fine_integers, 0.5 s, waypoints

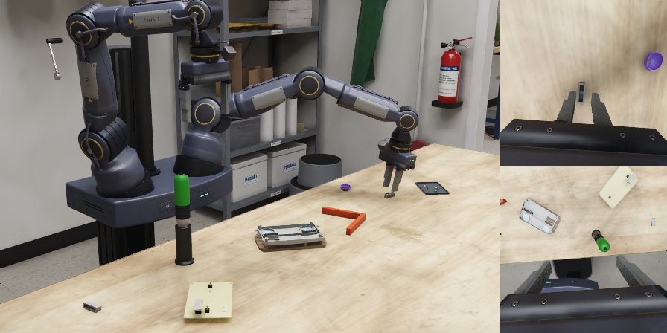R 455 -170 365, 0 0 -100, 0 -100 0, 110. L 544 527 40, -15 -5 -99, -97 21 14, 25. Base. Camera 1499 -1109 644, -67 69 -28, 72 69 0
45499,-17049,36499,-31405,-15,29,11000,54398,52704,4024,18862,-23233,-921,2546,0,0,0

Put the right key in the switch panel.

45441,-17042,36525,-31399,-15,30,11000,54534,52535,2305,18769,-23160,-969,2546,-2,-1,-1
